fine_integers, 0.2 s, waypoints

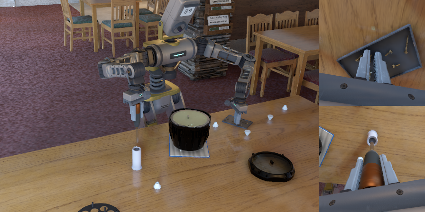R 453 -515 265, 1 1 -100, 15 -99 0, 31. L 438 172 19, -1 0 -100, -92 38 1, 9. Base. Camera 1605 -1303 991, -71 56 -44, 61 79 2
45294,-51531,26492,-31279,-2315,-110,3051,43800,17233,1942,17395,-26083,-64,894,0,0,0

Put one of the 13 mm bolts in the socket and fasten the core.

45276,-51514,26587,-31279,-2310,-111,0,43797,17236,1442,17407,-26088,-25,947,0,-3,-3
